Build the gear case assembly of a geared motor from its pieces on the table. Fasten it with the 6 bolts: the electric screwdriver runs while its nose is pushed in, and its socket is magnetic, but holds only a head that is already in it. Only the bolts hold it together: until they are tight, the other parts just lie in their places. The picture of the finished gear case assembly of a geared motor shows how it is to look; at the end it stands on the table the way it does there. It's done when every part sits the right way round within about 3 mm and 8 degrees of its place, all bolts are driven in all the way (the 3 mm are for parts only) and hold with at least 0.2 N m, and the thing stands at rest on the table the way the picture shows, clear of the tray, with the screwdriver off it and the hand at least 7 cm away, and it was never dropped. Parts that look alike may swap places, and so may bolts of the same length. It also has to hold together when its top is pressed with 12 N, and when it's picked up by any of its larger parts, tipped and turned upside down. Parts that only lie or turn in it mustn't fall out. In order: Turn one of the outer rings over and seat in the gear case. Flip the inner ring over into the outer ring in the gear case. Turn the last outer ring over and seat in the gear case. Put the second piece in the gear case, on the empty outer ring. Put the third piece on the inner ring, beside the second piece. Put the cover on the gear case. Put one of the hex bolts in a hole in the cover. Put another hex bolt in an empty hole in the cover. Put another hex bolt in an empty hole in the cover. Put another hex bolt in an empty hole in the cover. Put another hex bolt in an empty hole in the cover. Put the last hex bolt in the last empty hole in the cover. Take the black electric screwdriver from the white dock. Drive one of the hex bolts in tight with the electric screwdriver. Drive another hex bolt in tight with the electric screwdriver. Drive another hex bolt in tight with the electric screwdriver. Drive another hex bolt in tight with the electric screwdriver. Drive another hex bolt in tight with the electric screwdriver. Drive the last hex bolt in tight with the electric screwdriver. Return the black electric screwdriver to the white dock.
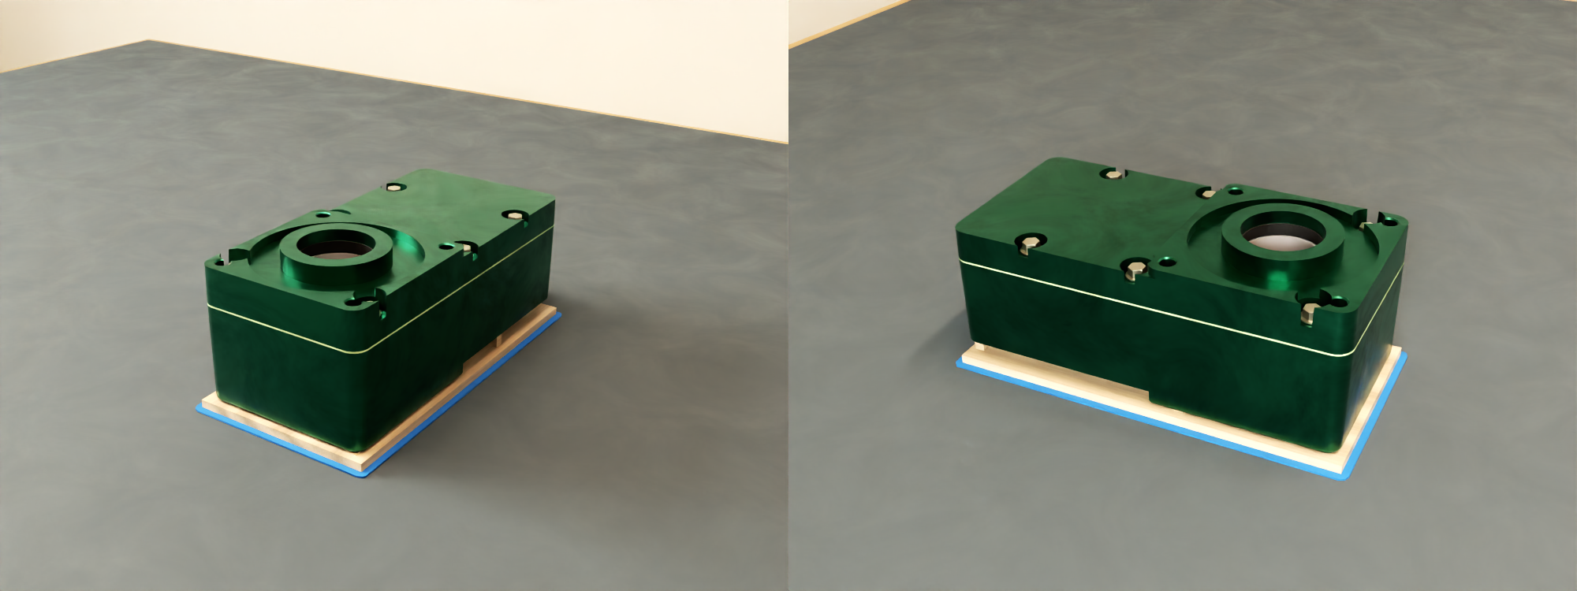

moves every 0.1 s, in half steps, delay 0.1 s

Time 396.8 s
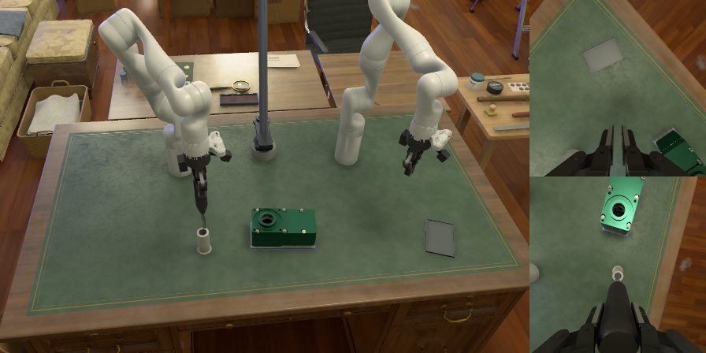C546 R465762496501600500530500405036e412672553 L623770524500600499439500421010e598665594

R589478532
R592490535e539504475
R589490536
R592488540
R595486541
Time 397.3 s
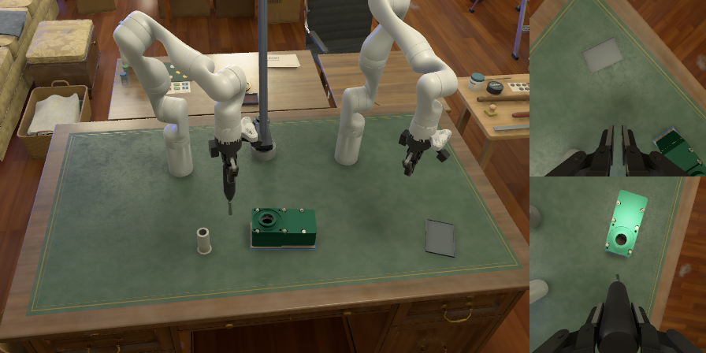C546 R488758506500600500530500405036e423672548 L623770524500600499439500421010e598665594

R594486539
R592486535
R594486540
R591490542
R592494540
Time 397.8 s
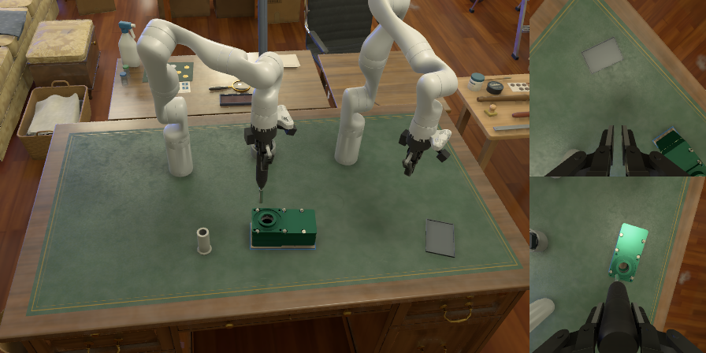C546 R512755517500600500530500405036e439675542 L623770524500600499439500421010e598665594

R582500531
R561512520e544520480
R534526508
R513530499
R504522500
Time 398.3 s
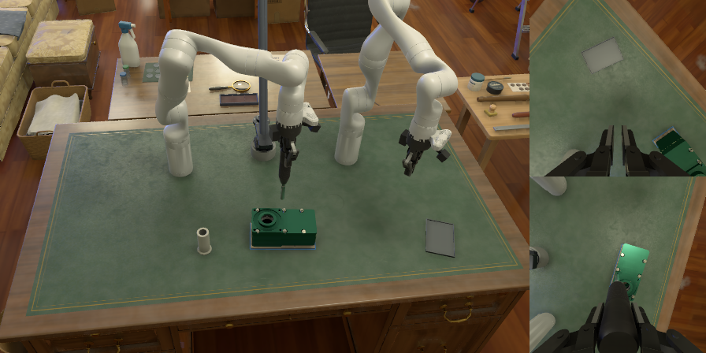C546 R526760521500600500530500405036e450680538 L623770524500600499439500421010e598665594

hold
R498502499
hold
hold
hold
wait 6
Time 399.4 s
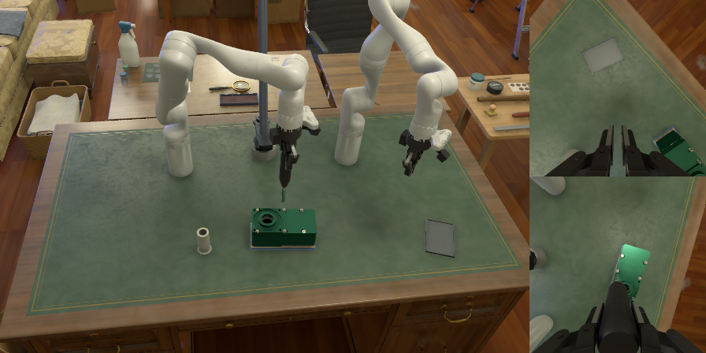C546 R526761521500600500530500405036e450680538 L623770524500600499439500421010e598665594

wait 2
R500500500
R502510501
R504522502
R506530502498500499500
R506528502
R505522504
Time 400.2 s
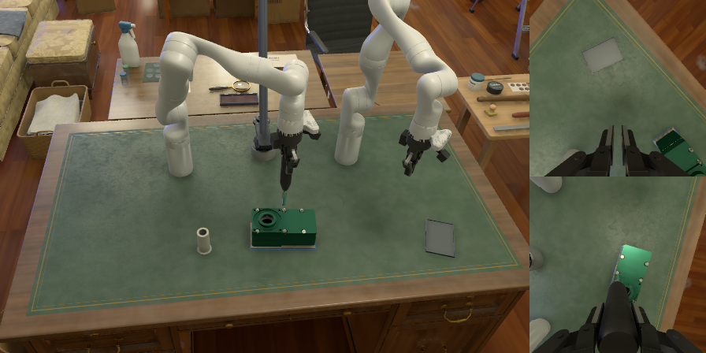C546 R527767522500600499530499405036e450680537 L623770524500600499439500421010e598665594

R504516502
R504508502
hold
hold
hold
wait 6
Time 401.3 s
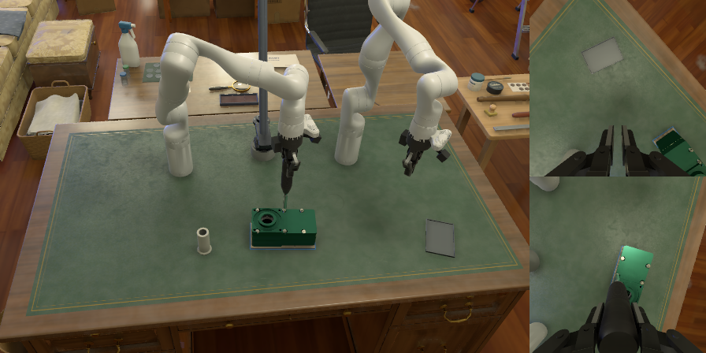C546 R527770522501600499530499405036e451681536 L623770524500600499439500421010e598665594

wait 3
R500502500
R501510498499500502500
R501512498
R500510500
R499506502
R498506499
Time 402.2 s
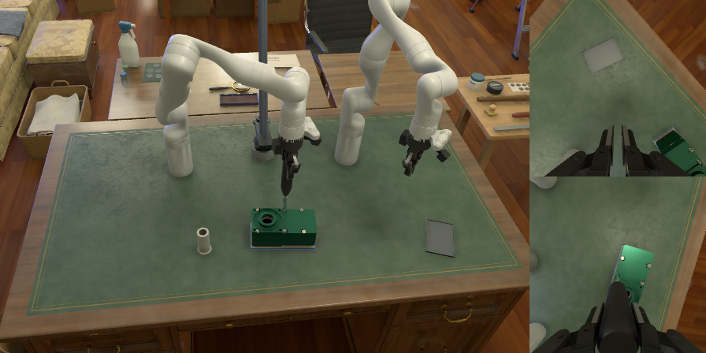C546 R527772522500600499530499405036e452681536 L623770524500600499439500421010e598665594

R499508497
R499508497
R499508497
R499508497
hold
R498508495
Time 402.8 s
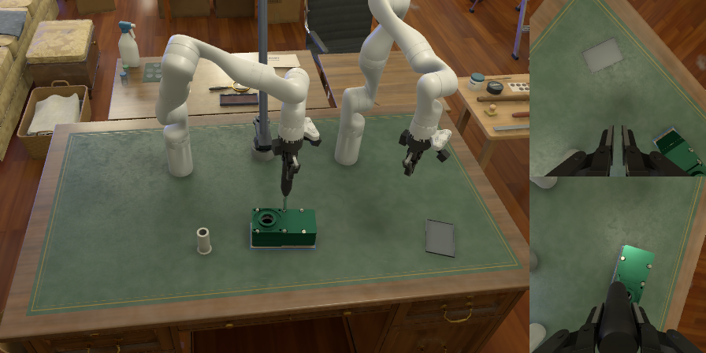C546 R527772522500600500530500405036e452681535 L623770524500600499439500421010e598665594

hold
R497510497
hold
R499508497
hold
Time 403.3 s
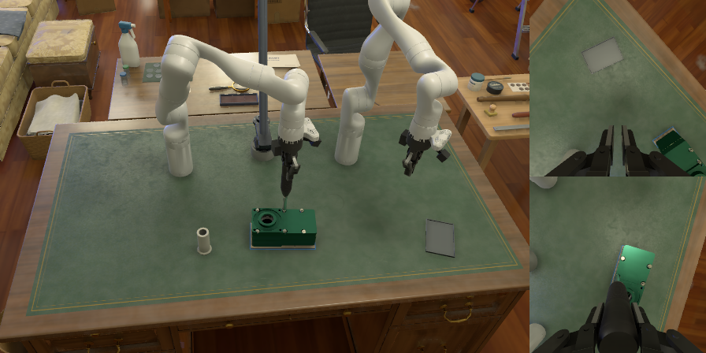C546 R527772522500600500530500405036e451682535 L623770524500600499439500421010e598665594

R499510497
hold
hold
R497510497
hold
hold
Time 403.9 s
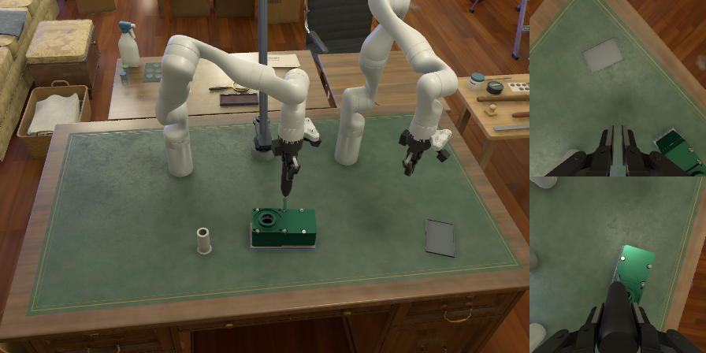C546 R527773522500600500530500405036e451682535 L623770524500600499439500421010e598665594

R499510497
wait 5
R497512497
hold
hold
hold
hold
R499510497
hold
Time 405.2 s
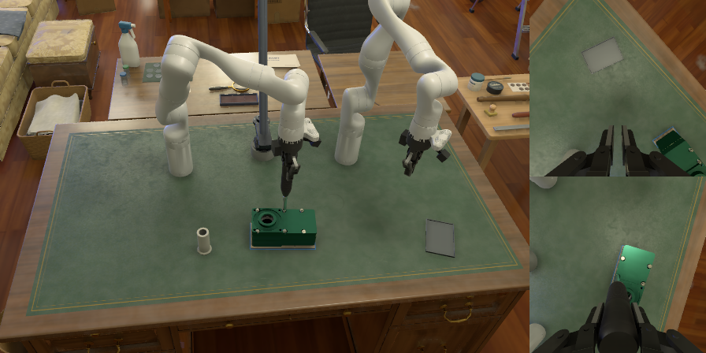C546 R527773522500600500530500405036e452682535 L623770524500600499439500421010e598665594

hold
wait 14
Re532460588
hold
hold
R499504497
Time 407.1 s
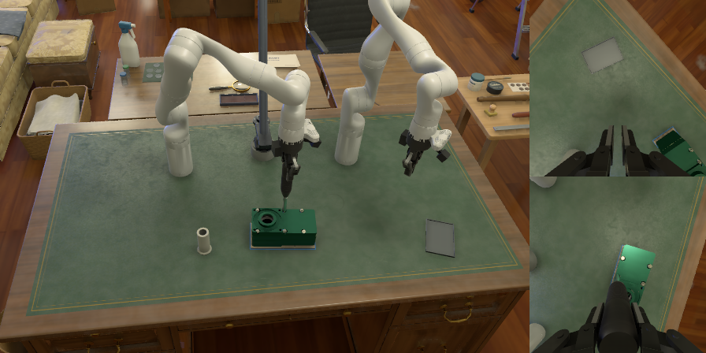C546 R527773522500600500530500405036e455677546 L623770524500600499439500421010e598665594

hold
R499508497
R499510497
hold
hold
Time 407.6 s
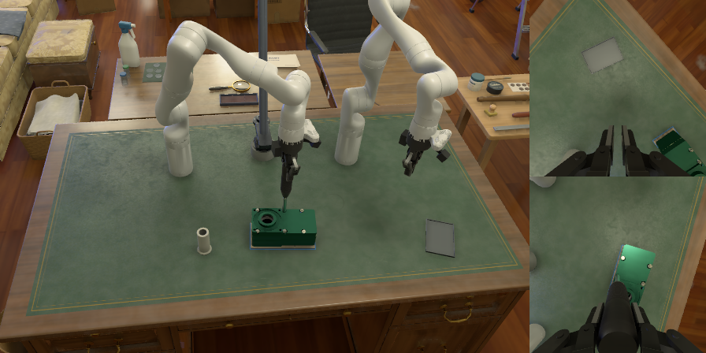C546 R527774521500600500530500405036e456677546 L623770524500600499439500421010e598665594

hold
R499510497
hold
hold
hold
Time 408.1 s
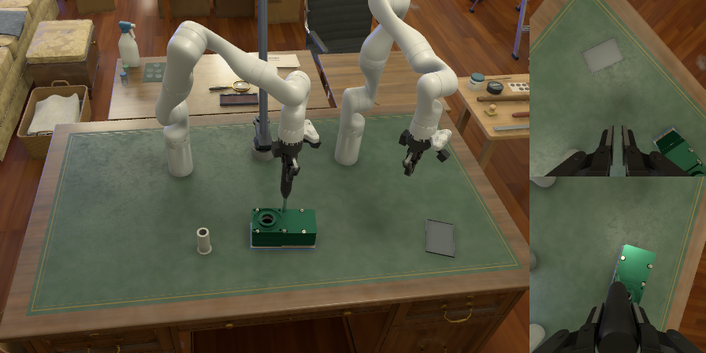C546 R527774521500600500530500405036e456677546 L623770524500600499439500421010e598665594

hold
hold
Re504496511
hold
hold
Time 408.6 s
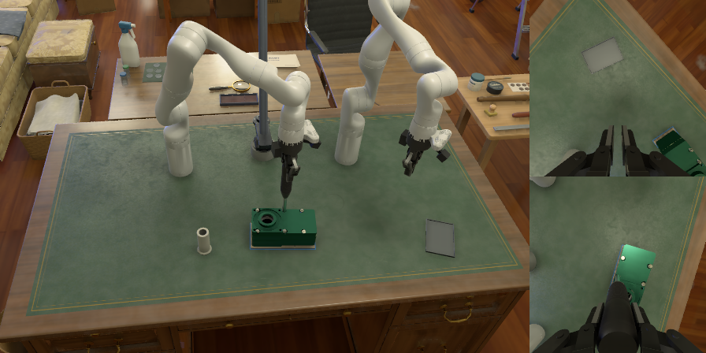C546 R527774521500600500530500405036e456676547 L623770524500600499439500421010e598665594

hold
hold
R499508497
hold
hold
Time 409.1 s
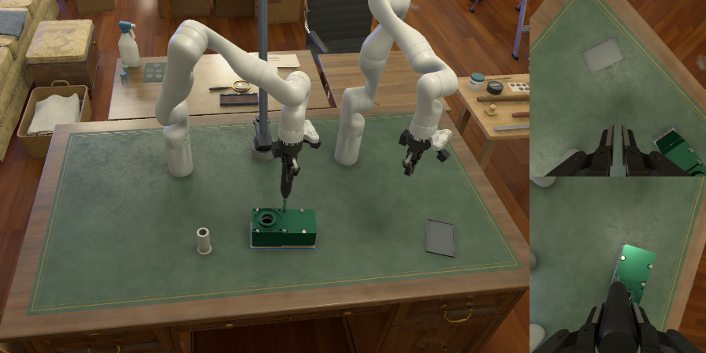C546 R527774521500600500530500405036e456676547 L623770524500600499439500421010e598665594

R499508497
R499510497
hold
hold
hold
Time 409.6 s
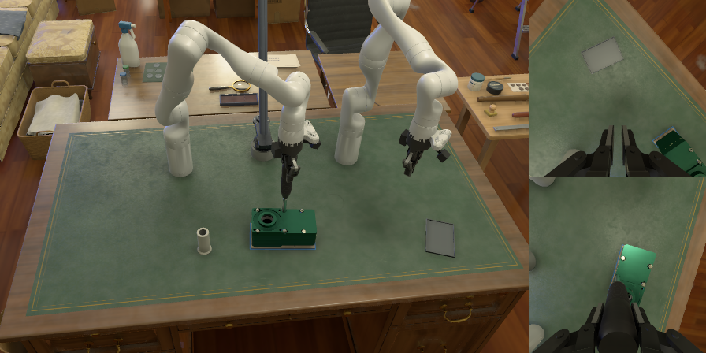C546 R527775521500600500530500405036e456677547 L623770524500600499439500421010e598665594

hold
hold
hold
hold
hold
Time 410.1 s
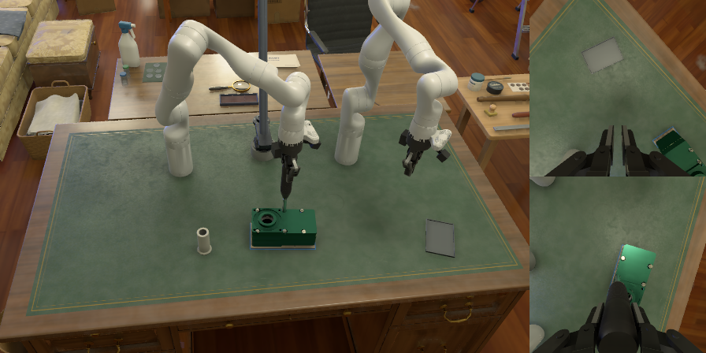C546 R527775521500600500530500405036e456677547 L623770524500600499439500421010e598665594

hold
hold
hold
R499500497
R500488496
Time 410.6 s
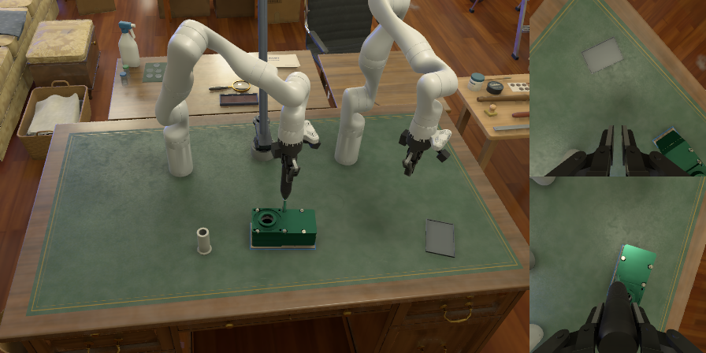C546 R527775521500600500531500405036e456676547 L623770524500600499439500421010e598665594

R500476496
R500464496
R499454497
R501460503
R502460501
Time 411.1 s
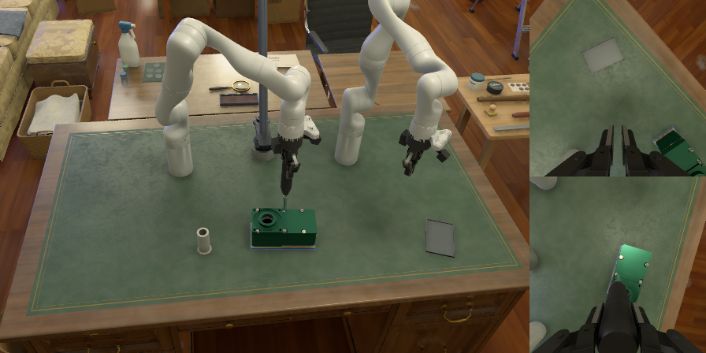C546 R527768521500600499530499405036e455675549 L623770524500600499439500421010e598665594

R502460501
R503464503
R503470503
R501482503
hold
